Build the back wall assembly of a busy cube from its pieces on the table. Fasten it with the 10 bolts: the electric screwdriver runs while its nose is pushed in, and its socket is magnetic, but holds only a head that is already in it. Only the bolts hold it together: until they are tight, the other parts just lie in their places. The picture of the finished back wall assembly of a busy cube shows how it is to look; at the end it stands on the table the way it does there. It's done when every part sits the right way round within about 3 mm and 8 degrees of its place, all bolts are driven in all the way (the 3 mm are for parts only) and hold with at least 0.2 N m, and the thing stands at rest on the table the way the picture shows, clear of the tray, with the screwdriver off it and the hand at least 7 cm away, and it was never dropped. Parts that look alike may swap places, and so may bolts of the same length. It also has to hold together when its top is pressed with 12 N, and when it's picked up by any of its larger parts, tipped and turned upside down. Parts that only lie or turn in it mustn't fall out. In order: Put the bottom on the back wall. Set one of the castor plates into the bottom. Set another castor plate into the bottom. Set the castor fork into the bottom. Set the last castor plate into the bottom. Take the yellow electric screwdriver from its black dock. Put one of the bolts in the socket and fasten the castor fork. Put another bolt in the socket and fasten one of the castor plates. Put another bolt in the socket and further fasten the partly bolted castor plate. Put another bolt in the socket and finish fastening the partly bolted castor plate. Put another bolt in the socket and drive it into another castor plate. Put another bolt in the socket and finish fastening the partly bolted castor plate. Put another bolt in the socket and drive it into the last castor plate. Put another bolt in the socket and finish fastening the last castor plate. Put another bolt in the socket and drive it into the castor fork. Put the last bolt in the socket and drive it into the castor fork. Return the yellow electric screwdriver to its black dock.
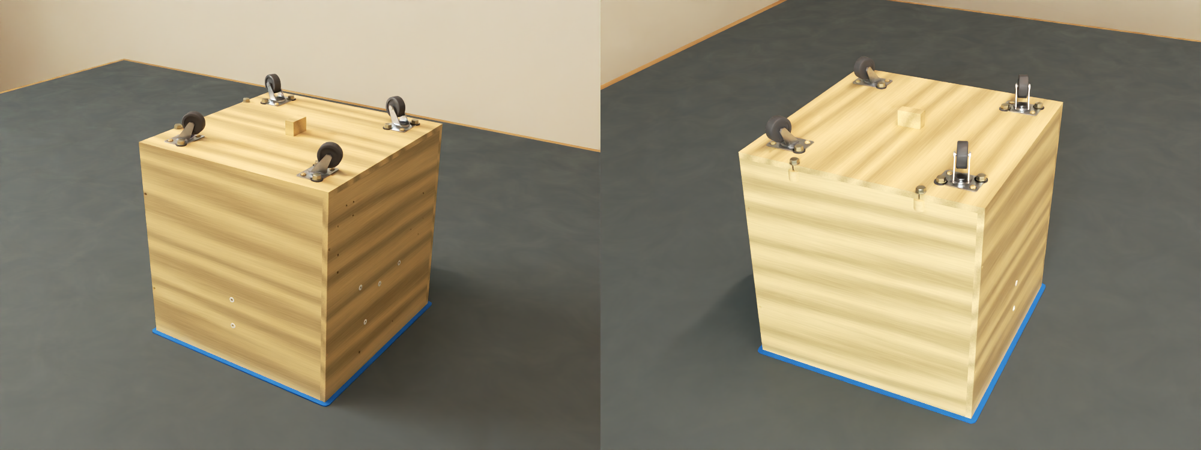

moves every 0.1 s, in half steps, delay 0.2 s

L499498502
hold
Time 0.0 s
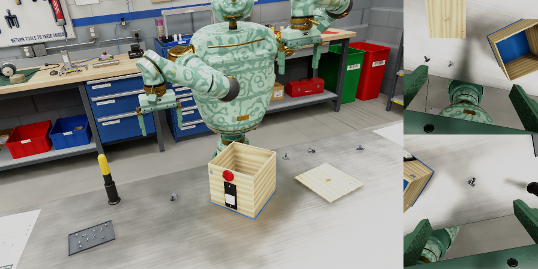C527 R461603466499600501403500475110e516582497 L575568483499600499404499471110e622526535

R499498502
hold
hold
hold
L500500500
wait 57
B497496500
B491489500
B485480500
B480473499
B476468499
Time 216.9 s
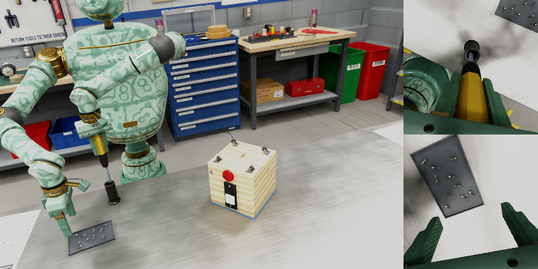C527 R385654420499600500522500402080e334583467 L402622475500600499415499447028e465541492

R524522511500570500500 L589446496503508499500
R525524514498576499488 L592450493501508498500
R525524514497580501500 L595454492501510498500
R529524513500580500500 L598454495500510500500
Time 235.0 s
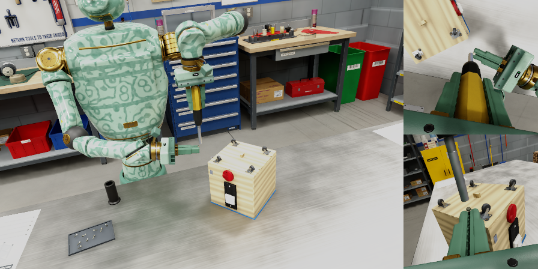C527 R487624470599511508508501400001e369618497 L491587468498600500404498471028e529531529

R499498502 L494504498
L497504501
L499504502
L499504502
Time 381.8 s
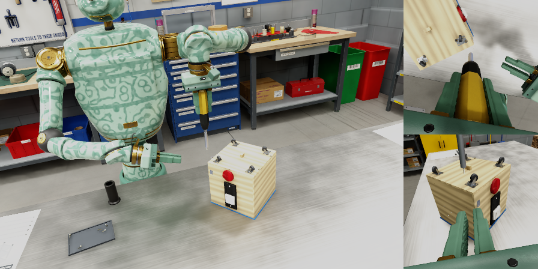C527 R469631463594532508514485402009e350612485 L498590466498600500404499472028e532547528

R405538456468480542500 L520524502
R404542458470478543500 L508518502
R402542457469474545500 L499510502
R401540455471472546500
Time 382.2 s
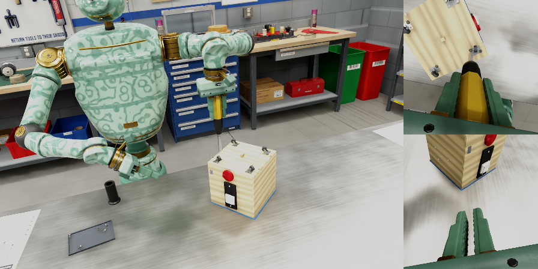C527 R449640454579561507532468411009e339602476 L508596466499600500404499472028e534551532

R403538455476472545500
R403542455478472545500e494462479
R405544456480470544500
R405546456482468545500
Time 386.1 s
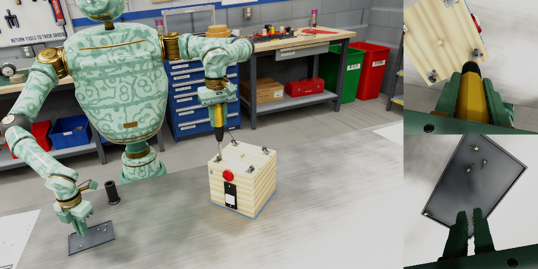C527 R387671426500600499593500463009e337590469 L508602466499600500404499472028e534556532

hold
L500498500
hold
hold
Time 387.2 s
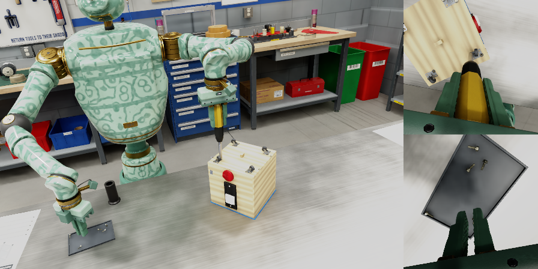C527 R386670426500600499593500463009e337590469 L508603466499600499404499472028e535556532

hold
L497506501
L498508499500500500500
L501508498
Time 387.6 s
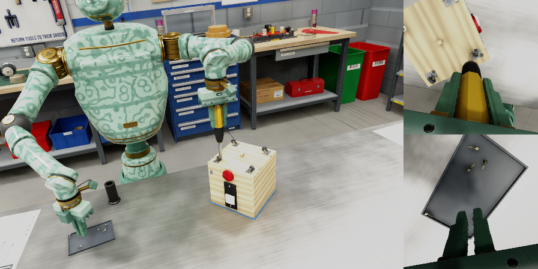C527 R386671426500600499593500463009e337590469 L508603466499600499404499471028e535557532

hold
L502506501
L503506503
L501508503
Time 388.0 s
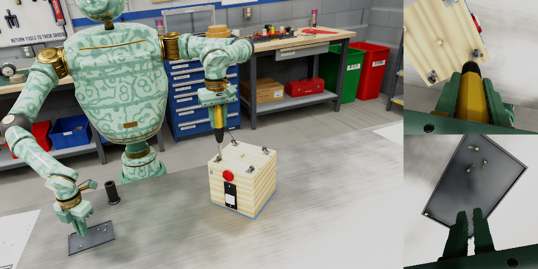C527 R387670426500600499593500463009e337590469 L508603466499600500404499471028e534557531

L500508500
hold
L500506500
hold
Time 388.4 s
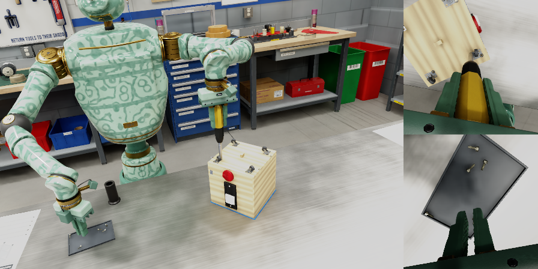C527 R386670426500600499593500463009e337590469 L508603466499600499404498471028e535557532

hold
Le501486503
hold
L500506500
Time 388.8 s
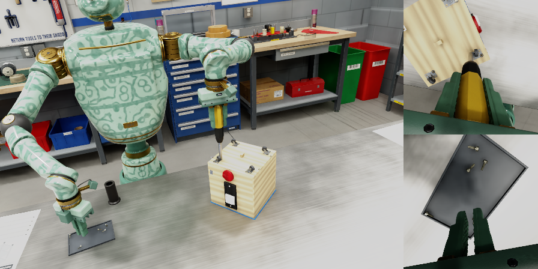C527 R386670426500600499593500463009e337590469 L508603466499600499404498471028e535557532

L500508500
L500508500
hold
hold
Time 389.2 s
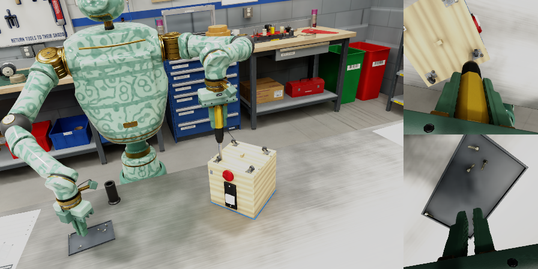C527 R386670426500600499593500463009e337590469 L508603466499600500404499471028e535554532

hold
hold
L500508500
hold
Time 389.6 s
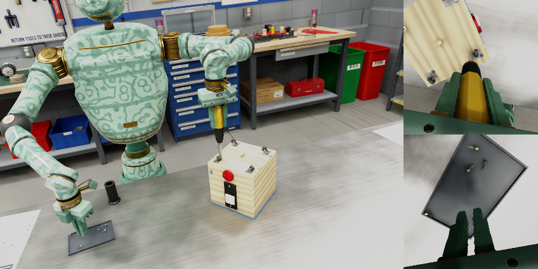C527 R386670426500600499593500463009e337590469 L508603466499600500404499471028e535555532

hold
hold
hold
L500508500
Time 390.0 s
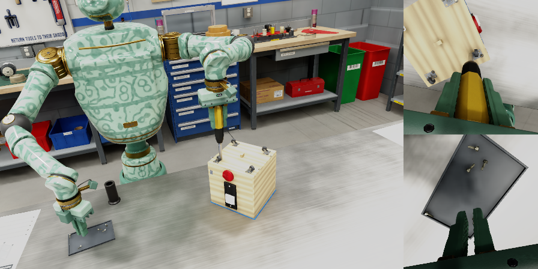C527 R386670426500600499593500463009e337590469 L508604466499600500404499471028e535555532

hold
hold
hold
hold
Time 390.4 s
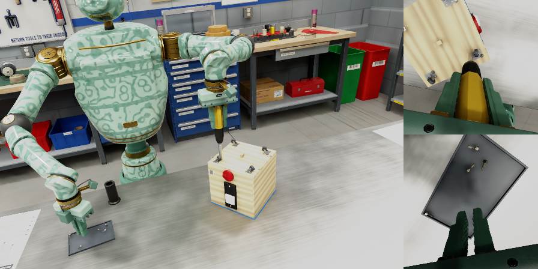C527 R386670426500600499593500463009e337590469 L508604466499600500404499471028e535555532

L500508500
hold
hold
hold
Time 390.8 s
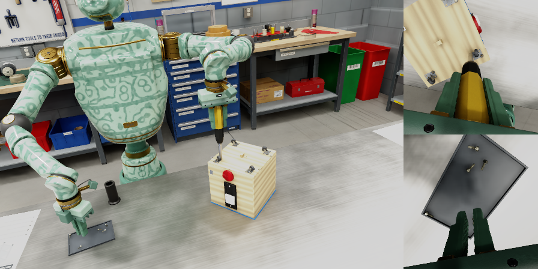C527 R386670426500600499593500463009e337590469 L508604466499600500404499471028e535555532

hold
hold
hold
L500508500
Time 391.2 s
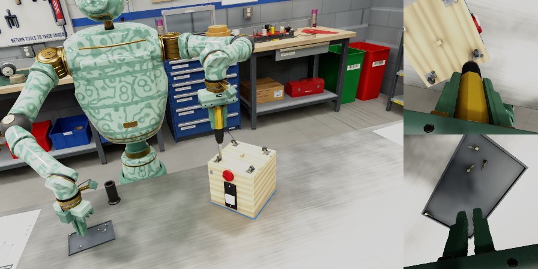C527 R386670426500600499593500463009e337590469 L508604466499600500404499471028e535555532

hold
hold
hold
hold
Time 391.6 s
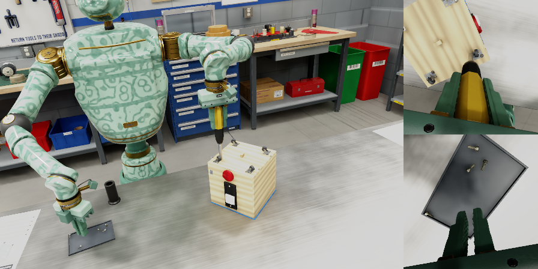C527 R386670426500600499593500463009e337590469 L508604466499600500404499471028e535555532

hold
hold
hold
R499502497
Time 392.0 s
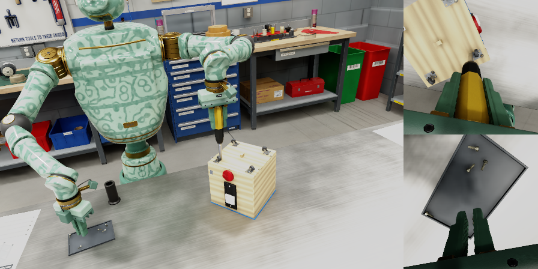C527 R386670426500600499593500463009e337590469 L508604466499600500404499471028e535555532

R498508493500502500500
R497514489500506500500
R495520484500508500500
R493522481500508500500
R496520484498506499500
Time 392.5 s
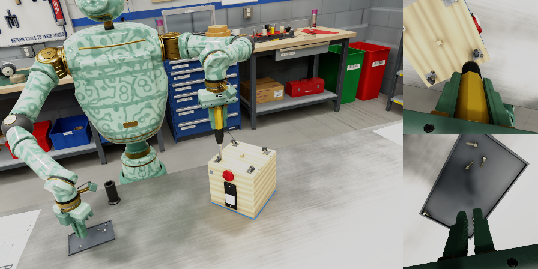C527 R386672425500600499592500461009e338591469 L508604466499600500404499471028e535555532

R499518491498504499500
R499516497
R500514500
R500510500
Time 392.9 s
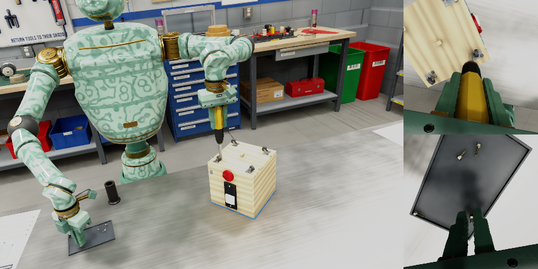C527 R385677422500600499590500456009e342593470 L508604466499600500404499471028e535555532

hold
hold
R500500500500500500503
R500500500500500500503
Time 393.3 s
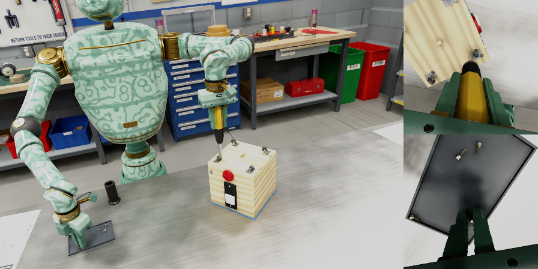C527 R385679422500600499590500456009e344594471 L508604466499600500404499471028e535555532

R500500500500500500495
hold
hold
hold
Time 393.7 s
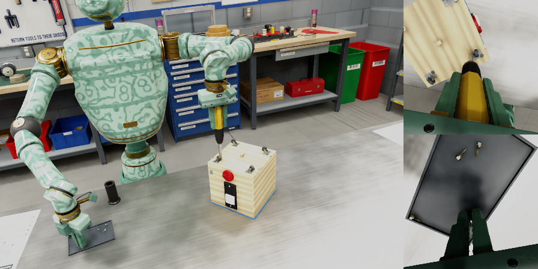C527 R385679422500600499590499456006e343594471 L508604466499600500404499471028e535555532

R500500500500500500497
R499498502
R498498506
R496498511500500500507
R497500516
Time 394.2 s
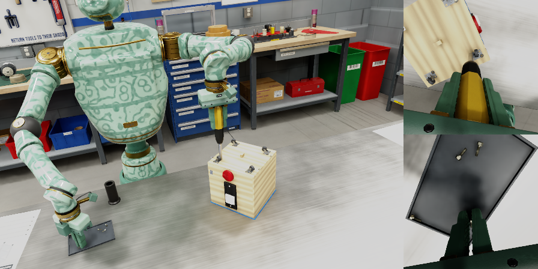C527 R385679422500600499590499456006e343594471 L508604466499600500404499471028e535555532

R498502512
R498502506500500500514
R499500502500500500505
hold
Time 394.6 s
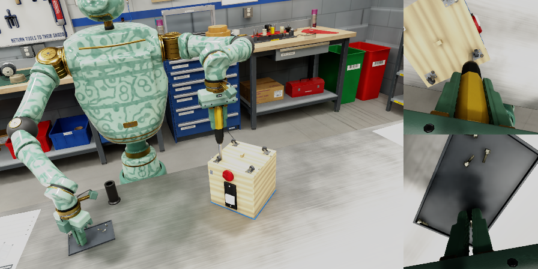C527 R384679424500600498590499456006e340594471 L508604466499600500404499471028e535555532

R500500500
hold
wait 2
R500494500
R500488500
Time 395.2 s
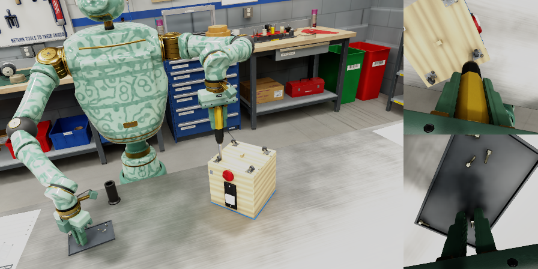C527 R384679425500600498590499456011e340594471 L508604466499600500404499471028e535555532

R501480498500506500500
R501474498500512500500
R499472497502520501500
R499474497502524501500
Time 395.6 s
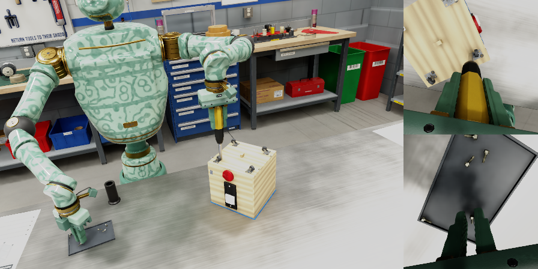C527 R384676425500600498589499454011e338593471 L508604466499600500404499471028e535555532

R499478496500522500500
R499484497500516500500
hold
hold
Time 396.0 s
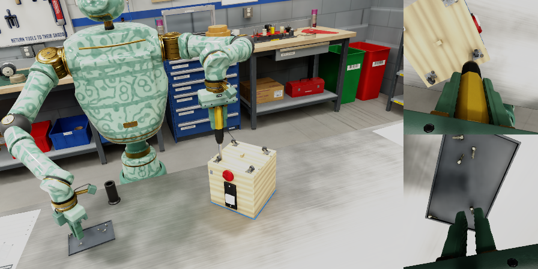C527 R384671424500600498580499440011e336591470 L508604466499600500404499471028e535555532

hold
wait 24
R501502498500502500503
R499506496
R496512492500502500496
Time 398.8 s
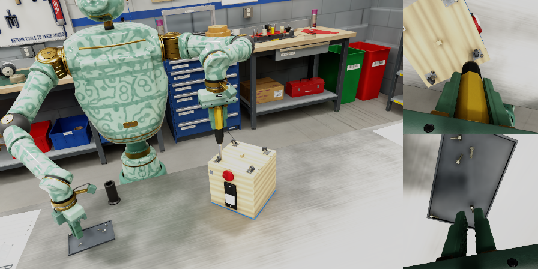C527 R384670424500600499579499439011e336590470 L508604466499600500404499471028e535555532

R491518489500504500500
R491522489500504500500
R493524489500504500500
R494522492
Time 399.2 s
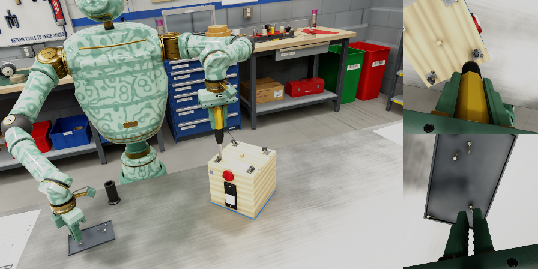C527 R383673423500600499578500437008e337591470 L508604466499600500404499471028e535555532

R497518495
R501514498
R500510500
R500506500
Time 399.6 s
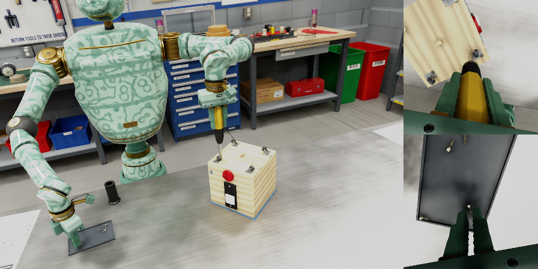C527 R382677421500600499577500436008e341593470 L508604466499600500404499471028e535555532

hold
hold
R500500500500502500503
R500500500500502500503
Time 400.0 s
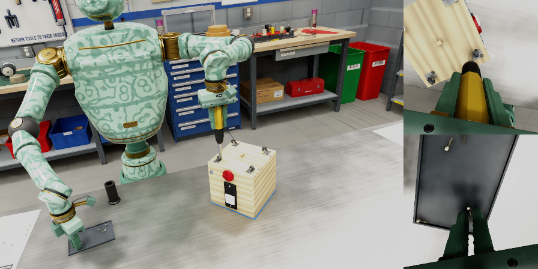C527 R382679421500600499577500436008e342594471 L508604466499600500404499471028e535555532

R500500500500500500496
hold
hold
hold
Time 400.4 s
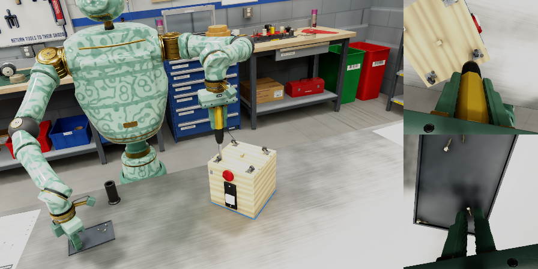C527 R382679421500600499576500435011e342594471 L508604466499600500404499471028e535555532

hold
R502500501
R505500504
R505502504
R502504501
hold
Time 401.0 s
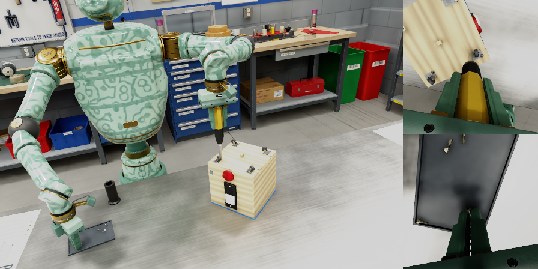C527 R382679421500600499576500435003e342594471 L508604466499600500404499471028e535555532

L500508500
R500502500500500500495
hold
hold
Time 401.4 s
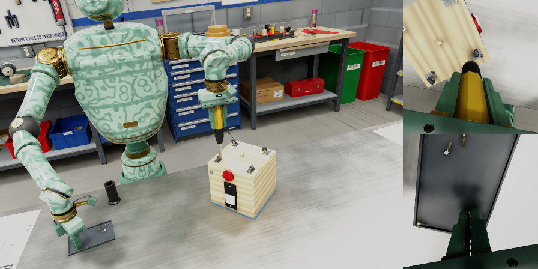C527 R382679421500600499576500435003e342594471 L508604466499600499404499471028e535555532

hold
hold
hold
hold
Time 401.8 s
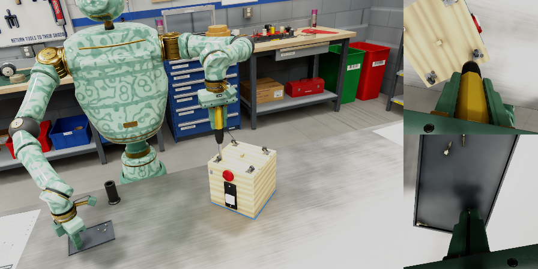C527 R383679421500600499576500435001e342594471 L508604466499600499404499471028e535555532

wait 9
R502498501 L500506500
R504492501 L500504500
R515478507500504494500 L500498500
R535462515503510484500 L500490500
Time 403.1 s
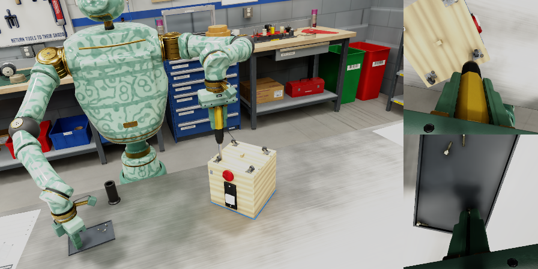C527 R383679421500600499576500435001e342594471 L508604466499600500404499471028e535555532

R557450524506514473500e468486496 L500480500
R579444535507518464500 L497466501
R590442542509522459500 L487454502
R595444544511522457500 L473448506
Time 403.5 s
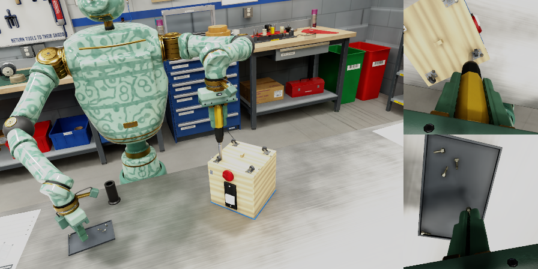C527 R390672424511599500572492431001e337592470 L508602466498600500404498471028e535554532

R597448545514520456500 L456450505
R598452547515520457500 L441458507
R600454548517520457500 L441470507
R604454549518520455500 L456480507
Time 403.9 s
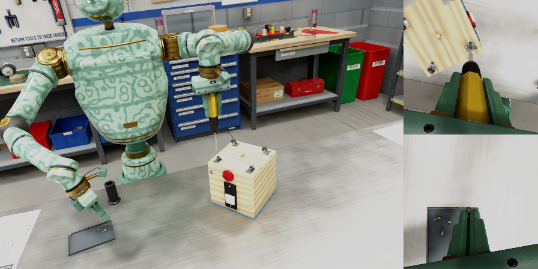C527 R411660433540591503555478419001e332593472 L502592466499600499404499471028e534548530

R604454549517518457500e516528515 L474488504
R600456548519516458500
R600458550522516456500
R600460548522514456500
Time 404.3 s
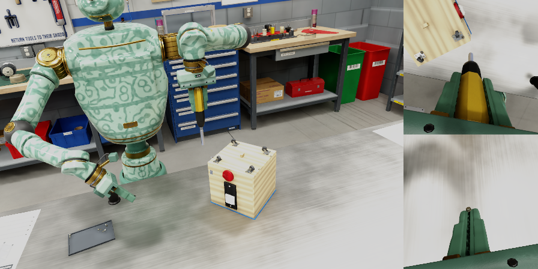C527 R433650443567574506535475410001e334599475 L493588468499600499404499471028e531544527

R600458548524512457500
R600456550525512460500
R599454552525510460500
R596454548525508460500
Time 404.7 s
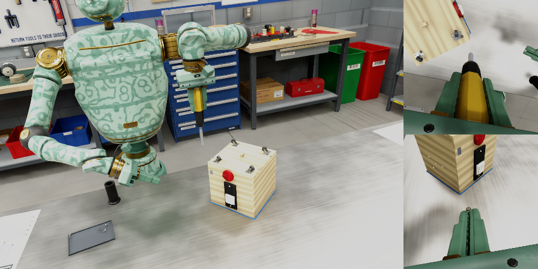C527 R455641453587548508519483403001e343608480 L493588468499600499404499472028e531544527

R592454547522506463500
R585456543517504472500
R570464536512504483500e557506524
R550474528505502491500
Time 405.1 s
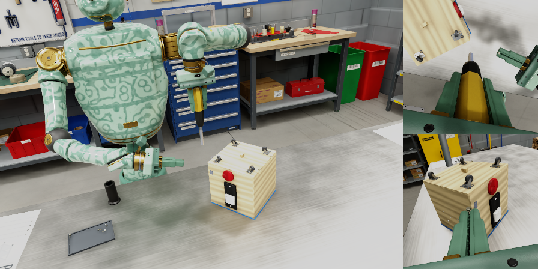C527 R475631463598520510510497401001e358616490 L493588467499600499404499472028e531544527

R528484517
hold
hold
R499500502
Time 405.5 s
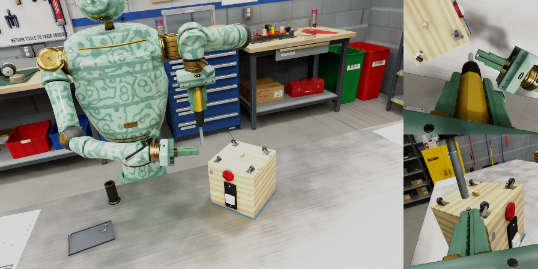C527 R487625469599511509509501400001e367617494 L493588467499600499404499472028e531544527

hold
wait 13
L494498500
L487500500
L485502500
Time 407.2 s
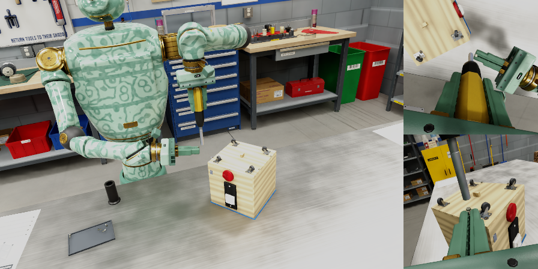C527 R487625469599511509509501400001e368617494 L493588467499600499404499472028e531544527

L485504500
L490506499
L496506501
L497506501
